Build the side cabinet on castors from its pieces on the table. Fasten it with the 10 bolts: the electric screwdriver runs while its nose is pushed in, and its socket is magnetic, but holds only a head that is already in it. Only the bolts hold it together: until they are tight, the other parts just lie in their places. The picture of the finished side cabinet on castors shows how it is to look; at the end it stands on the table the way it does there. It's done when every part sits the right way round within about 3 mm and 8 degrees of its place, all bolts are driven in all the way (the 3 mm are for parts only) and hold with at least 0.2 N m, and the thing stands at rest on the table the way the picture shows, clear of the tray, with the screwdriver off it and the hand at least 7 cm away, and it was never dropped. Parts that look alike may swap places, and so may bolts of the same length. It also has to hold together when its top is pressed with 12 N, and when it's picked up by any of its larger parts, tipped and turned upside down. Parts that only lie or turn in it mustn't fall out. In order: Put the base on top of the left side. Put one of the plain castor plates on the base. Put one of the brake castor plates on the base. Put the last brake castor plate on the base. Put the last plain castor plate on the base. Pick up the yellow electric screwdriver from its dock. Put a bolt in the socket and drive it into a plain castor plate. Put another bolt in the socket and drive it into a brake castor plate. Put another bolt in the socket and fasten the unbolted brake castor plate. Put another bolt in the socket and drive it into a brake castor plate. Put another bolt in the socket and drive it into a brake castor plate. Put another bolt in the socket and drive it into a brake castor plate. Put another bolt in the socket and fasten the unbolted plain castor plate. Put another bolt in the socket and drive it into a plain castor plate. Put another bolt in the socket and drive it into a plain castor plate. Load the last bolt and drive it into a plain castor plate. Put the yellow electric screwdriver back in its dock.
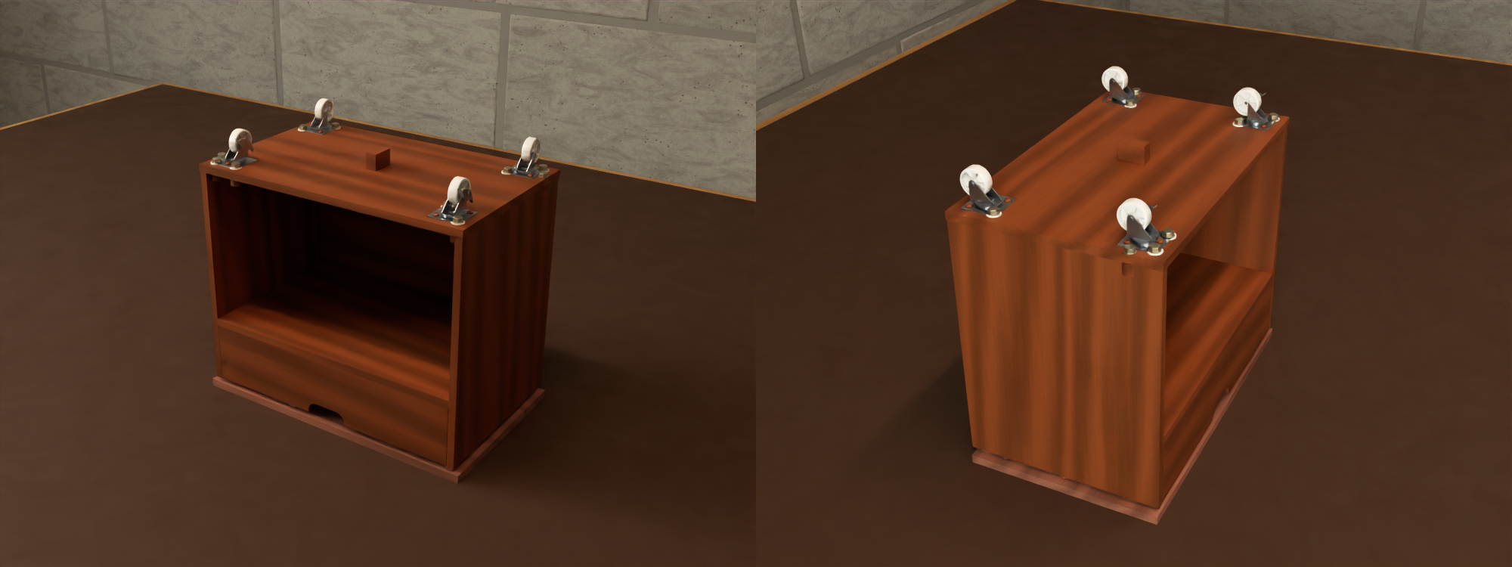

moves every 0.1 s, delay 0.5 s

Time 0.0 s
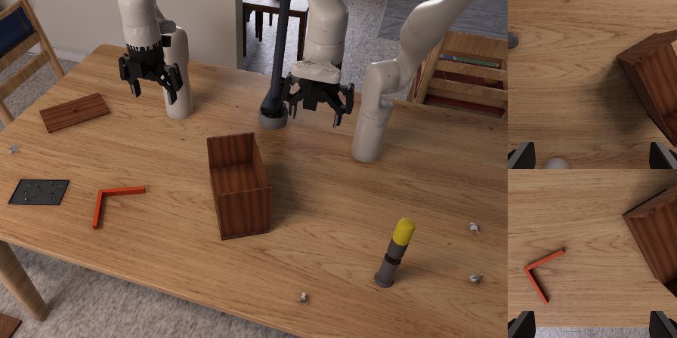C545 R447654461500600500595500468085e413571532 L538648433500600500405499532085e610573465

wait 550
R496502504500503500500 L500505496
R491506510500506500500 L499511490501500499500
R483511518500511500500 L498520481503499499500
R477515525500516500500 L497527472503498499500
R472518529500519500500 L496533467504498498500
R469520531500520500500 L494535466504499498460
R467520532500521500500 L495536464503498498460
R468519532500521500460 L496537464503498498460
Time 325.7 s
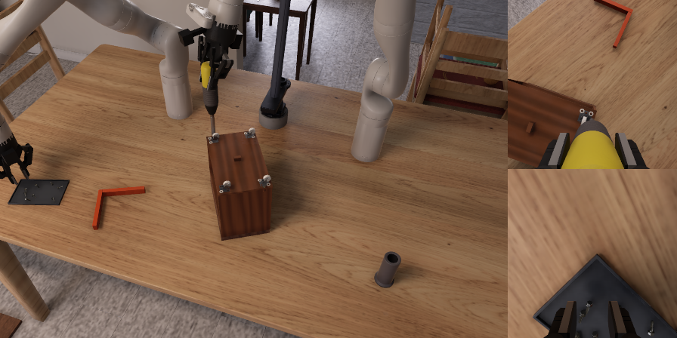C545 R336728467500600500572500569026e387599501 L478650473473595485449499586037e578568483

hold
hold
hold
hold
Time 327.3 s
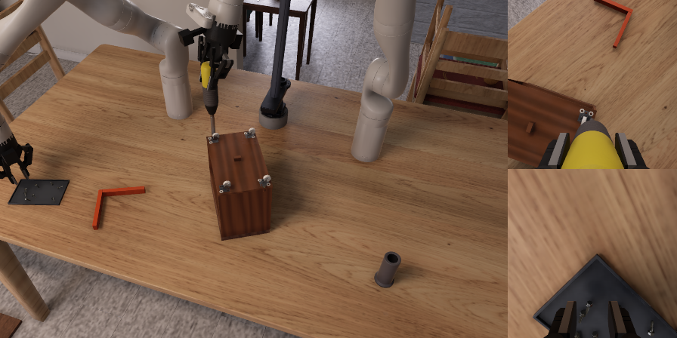C545 R336728467500600500572500569026e387599501 L478650473473595485449499586037e578568483

hold
hold
hold
hold
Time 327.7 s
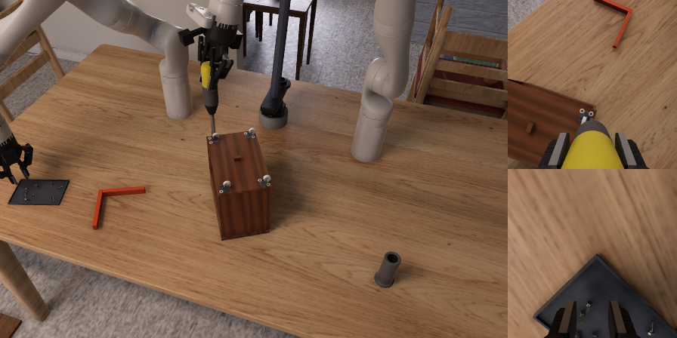C545 R336728467500600500572500569026e387599501 L478650473473595485449499586037e578568483

hold
hold
hold
hold
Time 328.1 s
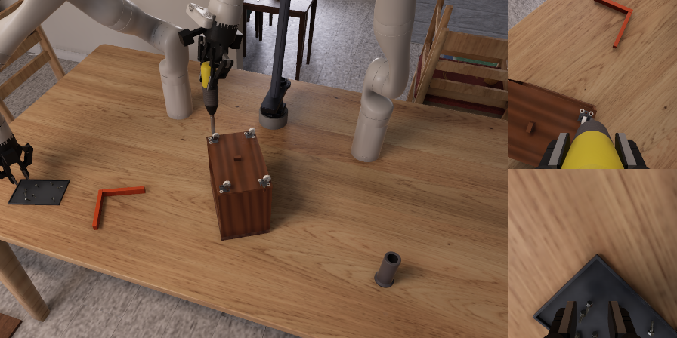C545 R336728467500600500572500569026e387599501 L478650473473595485449499586037e578568483

hold
hold
hold
hold
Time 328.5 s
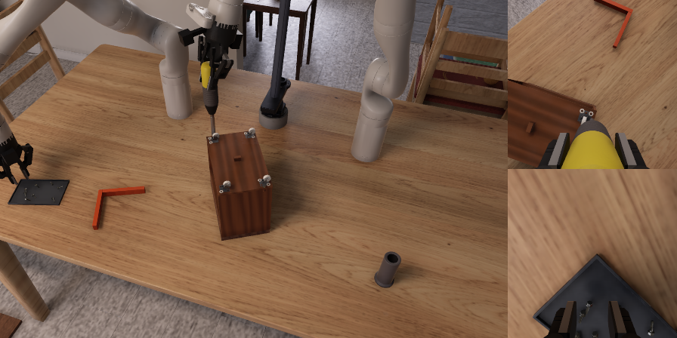C545 R336728467500600500572500569026e387599501 L478650473473595485449499586037e578568483

hold
hold
hold
hold
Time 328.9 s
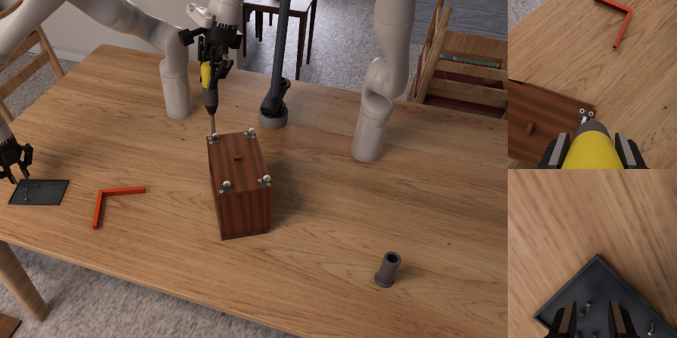C545 R336728467500600500572500569026e387599501 L478650473473595485449499586037e578568483

hold
hold
hold
R504500500500498500500
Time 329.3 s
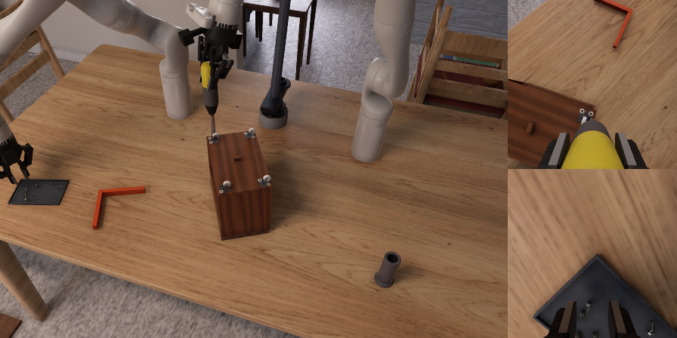C545 R336728467500600500572500569026e387599501 L478650473473595485449499586037e578568483

R509499500500496500483
R516500499500492500500
R522502498500490500500
R522504498500490500500
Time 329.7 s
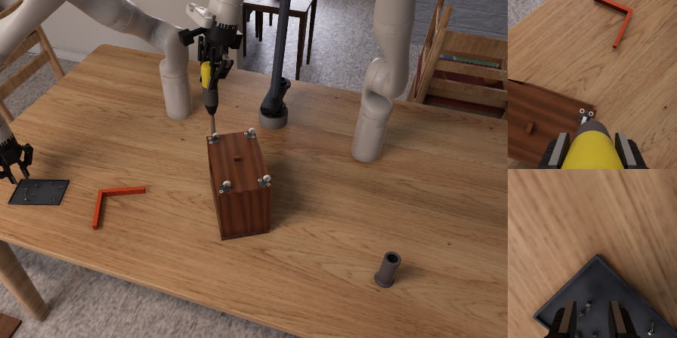C545 R336728467500600500572500569026e387599501 L478650473473595485449499586037e578568483

R515502499500492501500
R507501501
R504501499
hold
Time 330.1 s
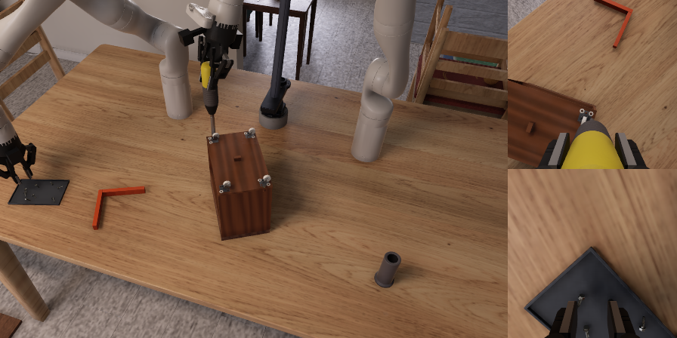C545 R340728467500600500568500574016e389597501 L478650473473595485449499586037e578568483

hold
hold
hold
hold
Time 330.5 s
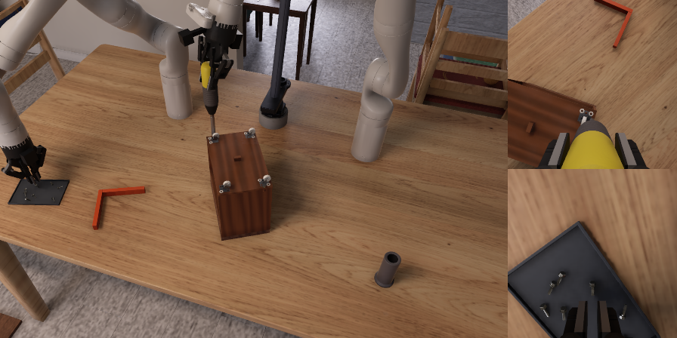C545 R347729467500600500559500581008e392595501 L478650473473595485449499586037e578568483

hold
hold
hold
hold
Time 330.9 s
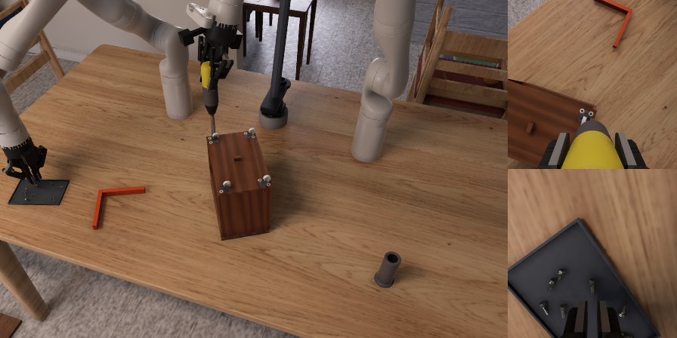C545 R347729466500600500559500581008e393595501 L478650473473595485449499586037e578568483

hold
hold
hold
hold
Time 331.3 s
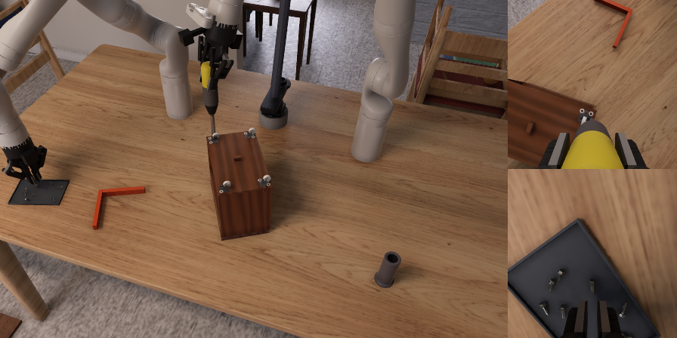C545 R347729466500600500559500581008e392595501 L478650473473595485449499586037e578568483

R500502500
R500505500
R500509501
R500512500500501500500
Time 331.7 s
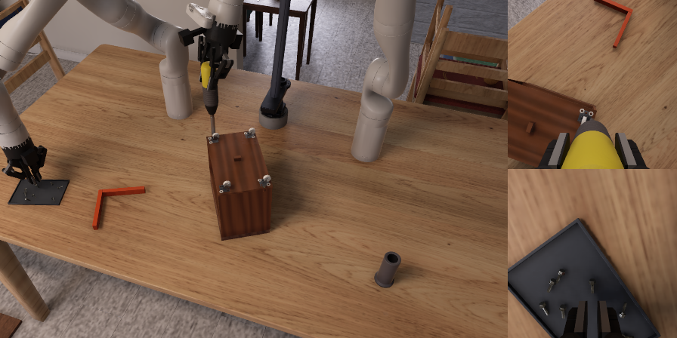C545 R347729466500600500559500581008e392595501 L478650473473595485449499586037e578568483

R500513500
R500511499500501500500
R500508499e494504500
R500506499
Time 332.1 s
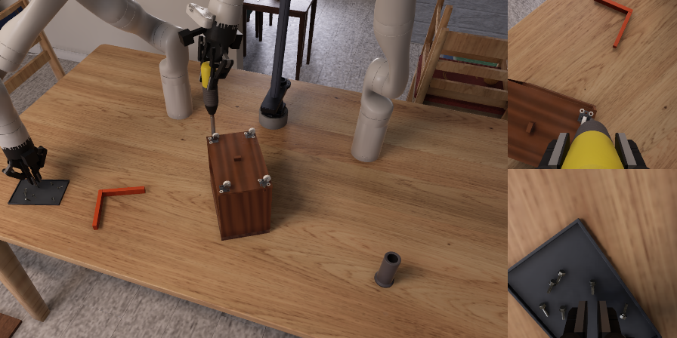C545 R347730466500600500559500581008e392596501 L478650473473595485449499586037e578568483

R500503500
R500503500
hold
R500503500500500500495
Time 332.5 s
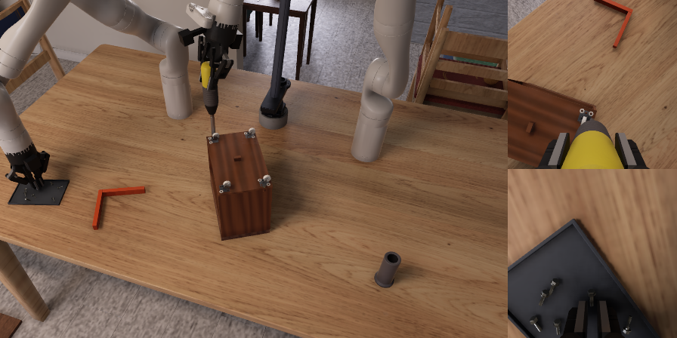C545 R347735466500600500560500580008e390598499 L478650473473595485449499586037e578568483

hold
hold
hold
hold
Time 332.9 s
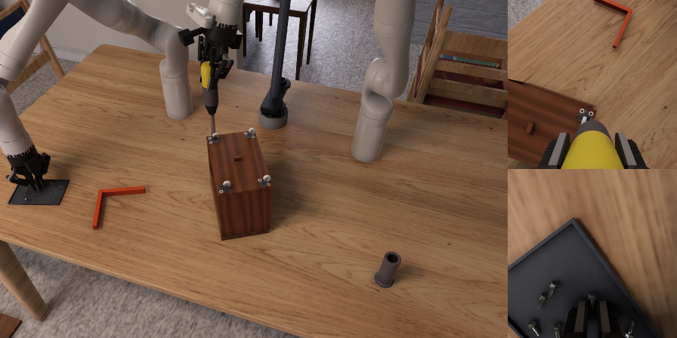C545 R347736466500600500560500580008e389599500 L478650473473595485449499586037e578568483

hold
hold
hold
hold
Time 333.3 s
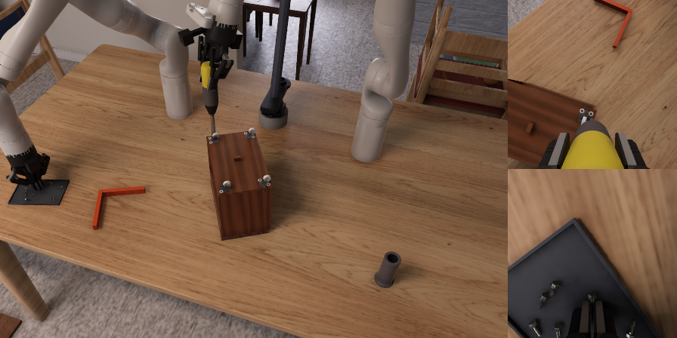C545 R347736466500600500560500580002e389599500 L478650473473595485449499586037e578568483

hold
hold
hold
hold
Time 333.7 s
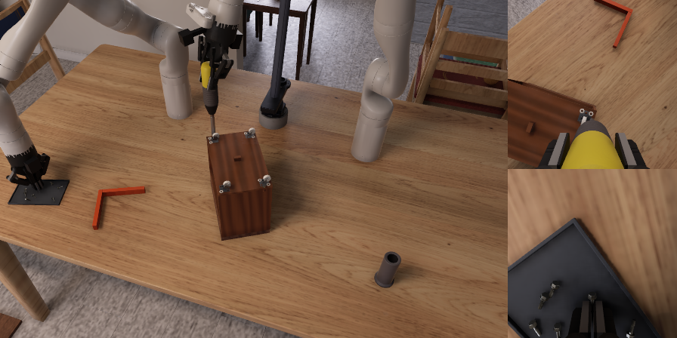C545 R347736466500600500560500580002e389599500 L478650473473595485449499586037e578568483

hold
hold
hold
hold
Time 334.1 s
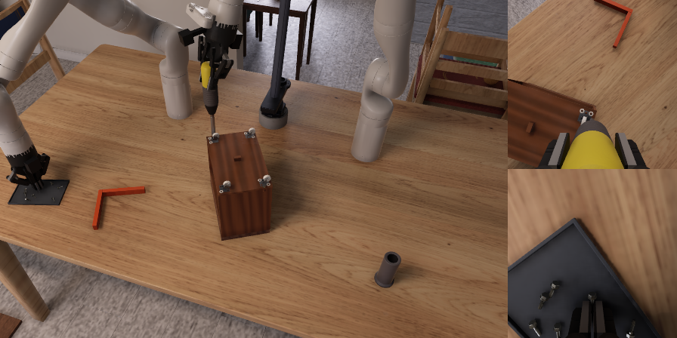C545 R347736466500600500560500580002e389599500 L478650473473595485449499586037e578568483

hold
hold
hold
hold
